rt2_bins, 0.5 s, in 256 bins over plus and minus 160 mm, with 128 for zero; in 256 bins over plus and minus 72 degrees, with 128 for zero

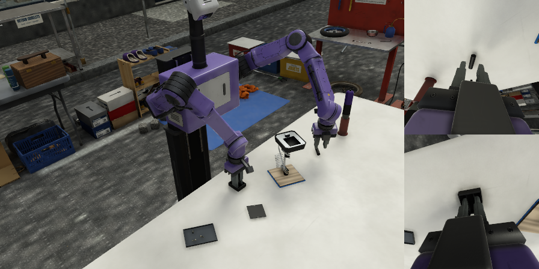R 371 -127 779, -1 1 -100, 3 100 1, 15. L 508 278 819, -17 17 -97, -72 -69 1, 28. Base. Camera 1079 -856 1700, -65 52 -55, 67 74 -9

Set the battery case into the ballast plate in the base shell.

0 128 128 171 128 128 126 228 128 128 128 128 128 128 179 128 128 128
